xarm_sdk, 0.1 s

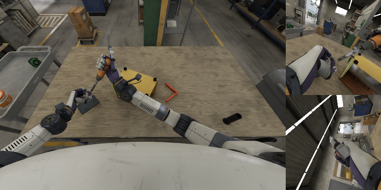R 497 208 428, -7 67 74, 99 15 -4, 0, tips 67 94 79, 21 36 73, 5 31 67, -11 29 64, -28 41 73. L 446 301 210, 57 -67 -48, -81 -57 -16, 0, tips 17 -43 105, 19 -54 109, 7 -44 66, -10 -42 59, -22 -41 53. Base. Head 0 58. Camera 119 0 717, 53 0 -85, 0 -100 0
right.set_servo_cartesian([497.1, 207.7, 428.4, -2.8, -42.4, -79.6])
right.set_gripper_position(0)
right.move_thumb(66.7, 94.4, 79.3)
right.move_index(21.2, 36.2, 72.9)
right.move_middle(4.9, 31.5, 67.0)
right.move_ring(-11.0, 29.0, 64.5)
right.move_little(-28.2, 41.2, 73.0)
left.set_servo_cartesian([446.2, 300.9, 210.3, -161.9, -59.5, -70.5])
left.set_gripper_position(0)
left.move_thumb(17.2, -42.9, 105.0)
left.move_index(18.9, -53.6, 108.8)
left.move_middle(6.6, -43.9, 66.2)
left.move_ring(-10.1, -42.3, 59.0)
left.move_little(-21.9, -41.1, 52.9)
base.move(0.0, 0.0, 0.0)
head.move(-0.1, 57.9)

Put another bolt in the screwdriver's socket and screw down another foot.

right.set_servo_cartesian([496.6, 207.7, 429.6, -2.9, -42.4, -79.6])
right.move_thumb(63.5, 96.1, 79.7)
right.move_index(21.5, 37.1, 68.7)
right.move_middle(5.0, 34.8, 60.4)
right.move_ring(-11.8, 32.7, 59.8)
right.move_little(-28.5, 41.6, 71.3)
left.set_servo_cartesian([445.4, 301.5, 210.6, -172.5, -61.9, -67.8])
left.set_gripper_position(1)
left.move_thumb(18.3, -45.5, 104.1)
left.move_index(20.0, -49.3, 106.1)
left.move_ring(-10.1, -42.3, 59.1)
left.move_little(-21.5, -41.1, 53.1)
